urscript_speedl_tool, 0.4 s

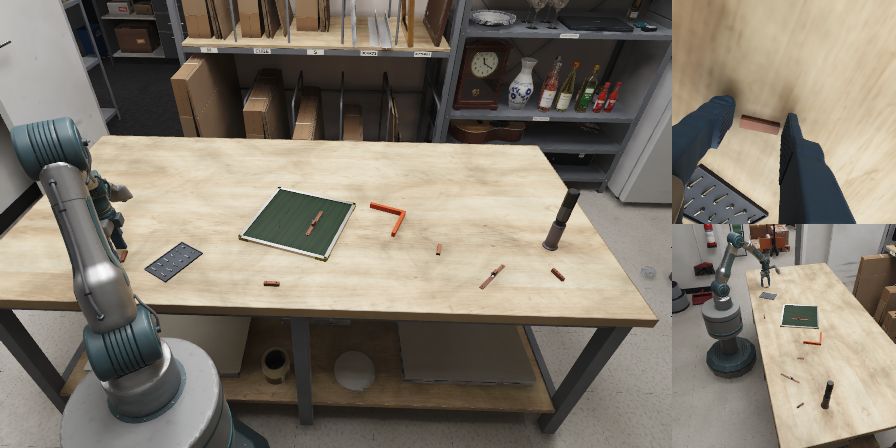R -671 902 979, 0 99 11, -10 -10 99, 54. Base. Camera 926, 1 63 77, 100 -1 0

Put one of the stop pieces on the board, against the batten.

speedl(in_tool([-0.002, -0.001, 0.011, 0.00, 0.00, 0.00]), a=5)
rq_move(102)
set_base([0.000, 0.000, 0.000])
